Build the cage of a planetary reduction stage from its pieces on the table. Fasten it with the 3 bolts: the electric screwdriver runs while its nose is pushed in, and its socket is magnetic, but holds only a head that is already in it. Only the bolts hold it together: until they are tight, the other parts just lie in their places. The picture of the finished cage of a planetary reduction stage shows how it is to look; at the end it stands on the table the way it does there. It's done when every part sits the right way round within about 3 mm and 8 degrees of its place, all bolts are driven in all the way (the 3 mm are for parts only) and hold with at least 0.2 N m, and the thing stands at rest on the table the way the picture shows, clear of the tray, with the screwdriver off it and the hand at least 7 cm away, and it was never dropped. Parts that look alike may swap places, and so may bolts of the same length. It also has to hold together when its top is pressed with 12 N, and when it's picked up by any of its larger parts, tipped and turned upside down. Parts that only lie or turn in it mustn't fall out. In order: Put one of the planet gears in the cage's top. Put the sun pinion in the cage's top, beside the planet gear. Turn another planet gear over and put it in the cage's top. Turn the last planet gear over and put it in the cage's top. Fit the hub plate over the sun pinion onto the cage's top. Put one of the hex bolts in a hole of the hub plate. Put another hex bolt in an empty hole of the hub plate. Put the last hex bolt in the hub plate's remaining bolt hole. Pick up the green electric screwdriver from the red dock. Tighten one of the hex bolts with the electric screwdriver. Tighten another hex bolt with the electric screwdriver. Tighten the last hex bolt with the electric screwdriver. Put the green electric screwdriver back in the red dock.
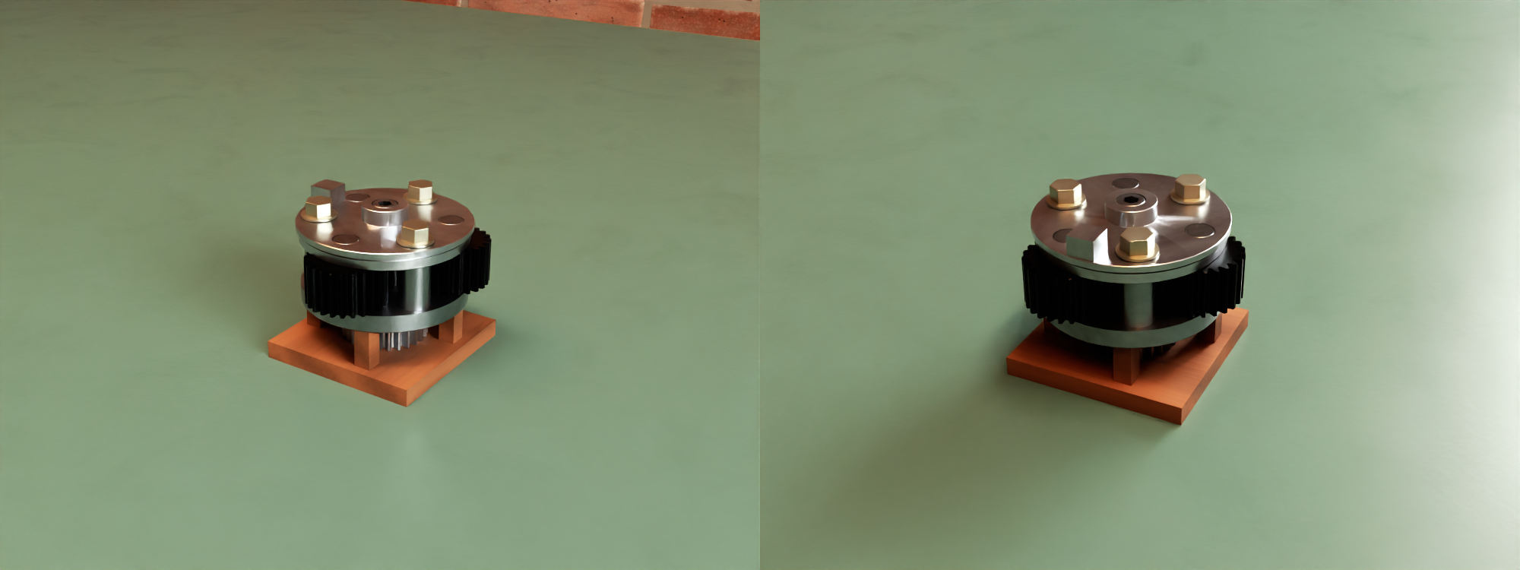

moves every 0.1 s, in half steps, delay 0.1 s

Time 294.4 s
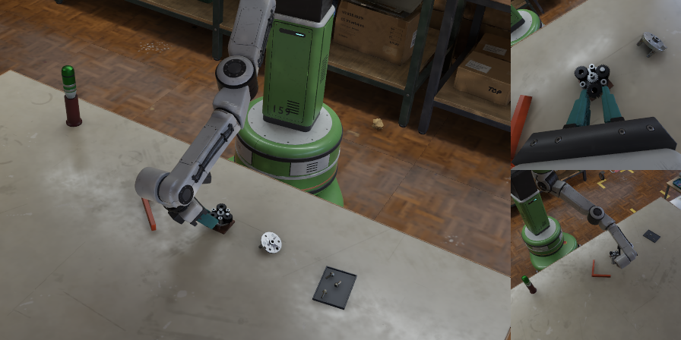C539 R488831605554577535554500416025e502750644

R501504502
R501504502
R500504500
R500506500
R500498500
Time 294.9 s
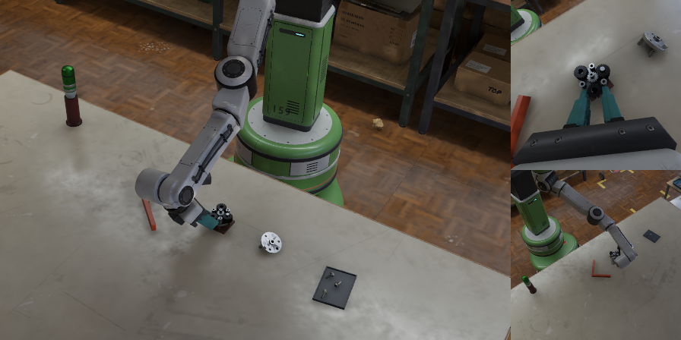C539 R488831605554577535554500416025e500750644

hold
hold
hold
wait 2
R499500503500500500514
R499500503500500500506
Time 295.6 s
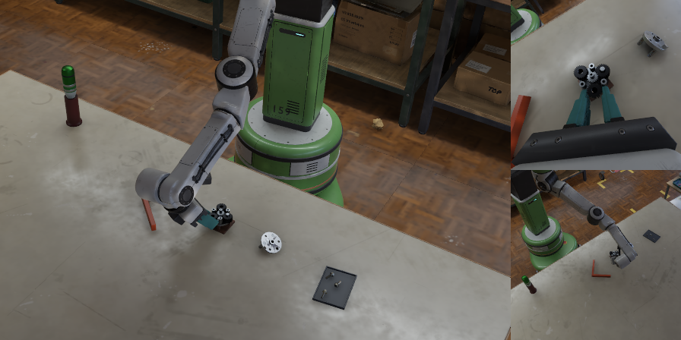C539 R488831605554577535554500416025e502750644

hold
hold
hold
hold
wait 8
R500494500
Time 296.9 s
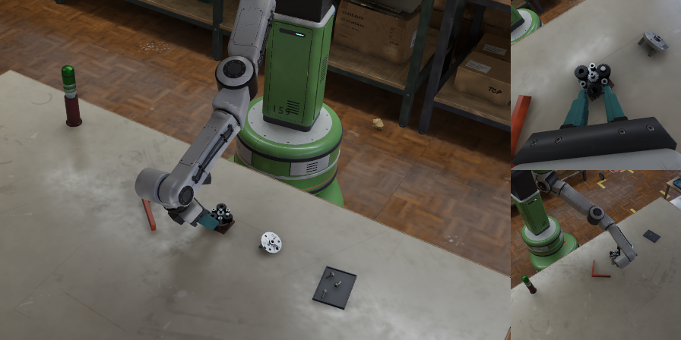C539 R488831605554577535554500416031e502750644

R500486500
R499474498
R499464498498500501540
R497462499496502508540
R500466500490504516540
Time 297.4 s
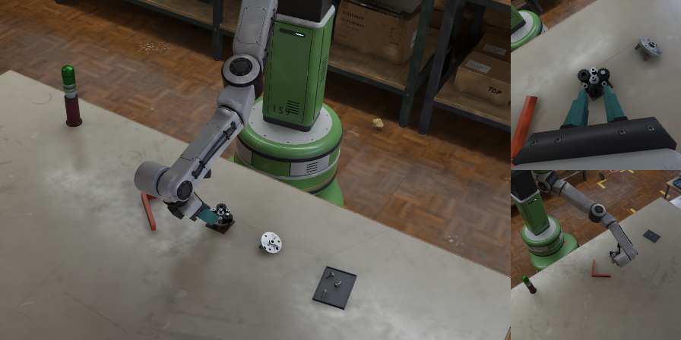C539 R488824605551580532553500415036e508747642

R503478503485508526540
R504488505480512536538
R504496507480516542500
R505498509480522542500e621502524
R506498511484532541500
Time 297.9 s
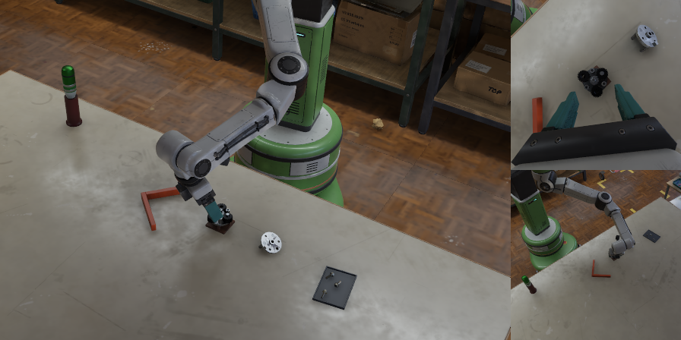C539 R489822606528595513542500409076e538746644

R504498511487542538500
R503500510493550532500
R505500509496556527500
R505500509500562519500e545500521
R506500511502566512500
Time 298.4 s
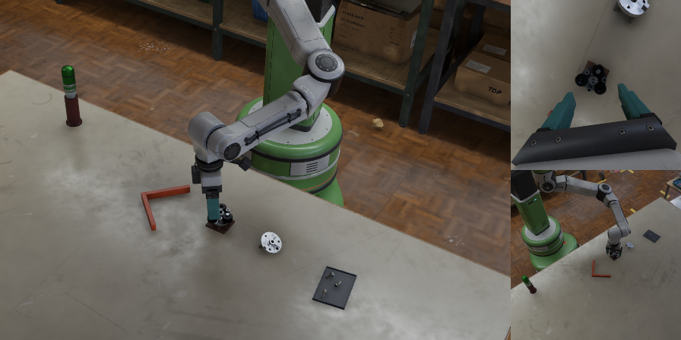C539 R490821609503600500491500400078e557748652

R506500511502564508500
R505500509501560504500
R504500507501546502500
R504500505500532500500e504488499
R503500503500518500500
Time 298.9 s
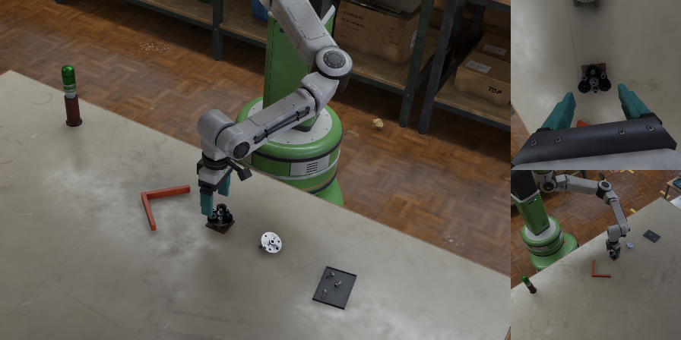C539 R491822610500600500452500412078e560746653

hold
hold
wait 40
R500500500
R500504500
R500512500
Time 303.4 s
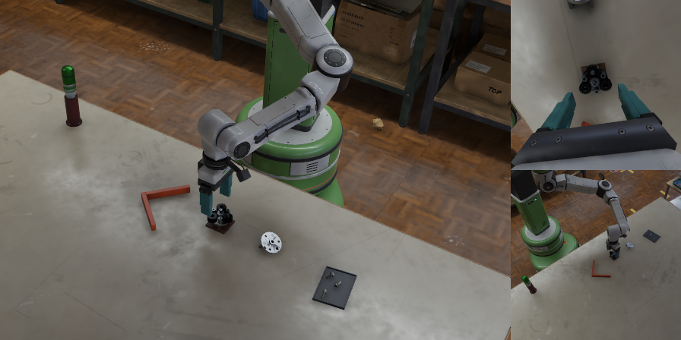C539 R491822610500600500450500414078e560746653

R500522500
R500530500
R500530500
R500526500
R500518500
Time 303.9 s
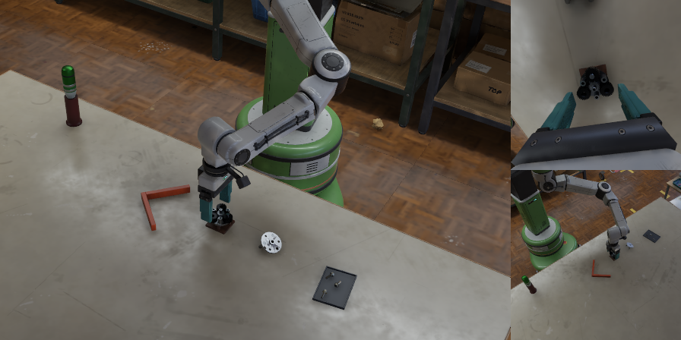C539 R491828610500600500450500414078e558749654

R500510500
hold
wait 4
R500498500500500500483
hold
hold
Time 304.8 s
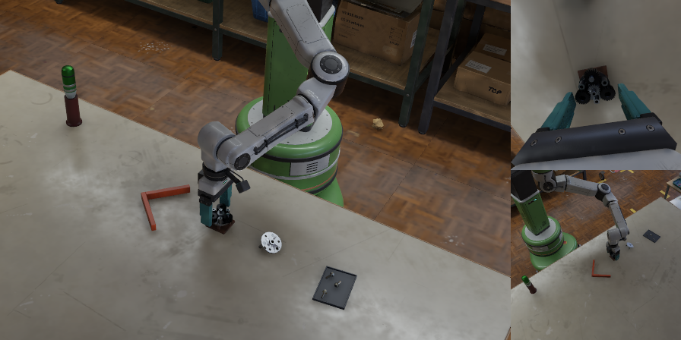C539 R491830610500600500450500414074e558750654

hold
hold
hold
hold
hold
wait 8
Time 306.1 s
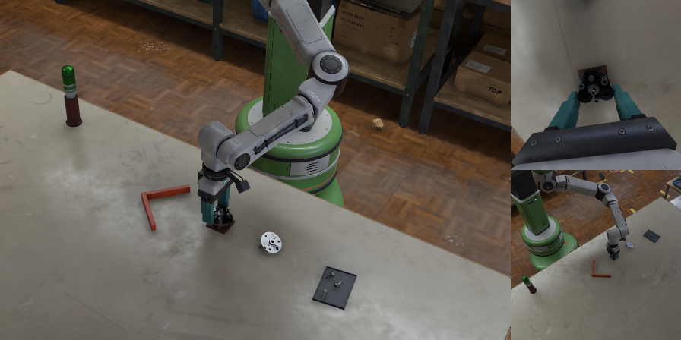C539 R491830610500600500450500414062e558750654

hold
hold
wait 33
R500500500500500500505
hold
hold
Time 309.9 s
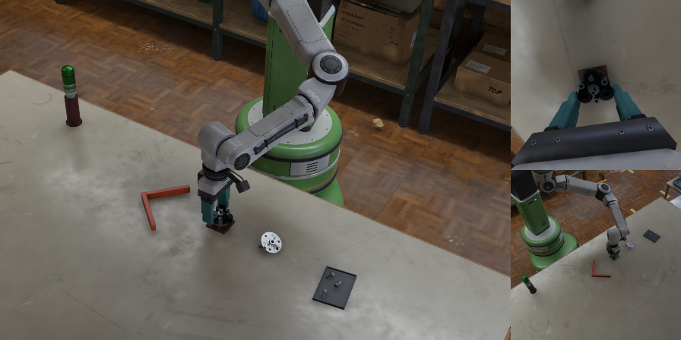C539 R491830610500600500450500414063e558750654

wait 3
R501500502500500500495
hold
hold
R500498500500500500505
hold
